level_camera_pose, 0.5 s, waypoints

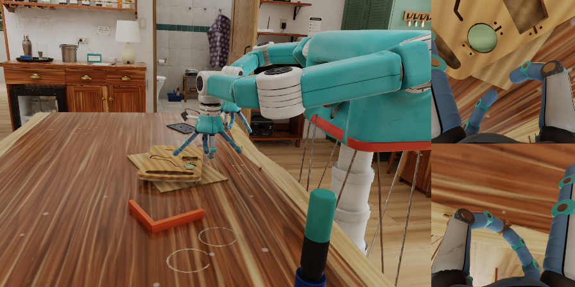R 70 355 1322, 0 100 0, 36 0 93, 4, tips 0 -9 111, 88 0 116, 0 9 112, -87 0 116. L -6 340 950, 0 100 0, -24 0 97, 26, tips 0 19 111, 96 0 109, 0 -20 111, -96 0 109. Base. Camera 1166, 1 30 95, 100 -5 0
R517589581500600500536500593004t500500500i500500500m500500500r500500500 L498585488500600500476500597026t500500500i500500500m500500500r500500500 B500500500

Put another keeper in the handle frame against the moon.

R504584556500600500570499571000t500502498i502500499m500496497r501500500 L521584498500600500423500564026i499500501
